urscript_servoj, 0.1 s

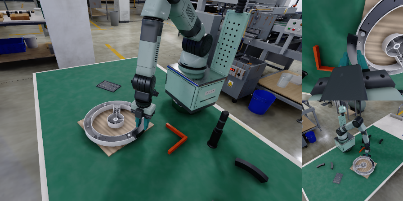R joints -12 46 8 121 -21 15 4, 381 102 82, 1 1 -100, 56 -83 0, 28. Camera 659 572 616, -45 -67 -58, -85 52 6
servoj([-0.2165, 0.7955, 0.1345, 2.1046, -0.3635, 0.2566, 0.0689])
rq_move(179)

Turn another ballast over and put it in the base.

servoj([-0.1709, 0.7911, 0.1246, 2.1308, -0.3846, 0.2401, 0.0344])
rq_move(254)
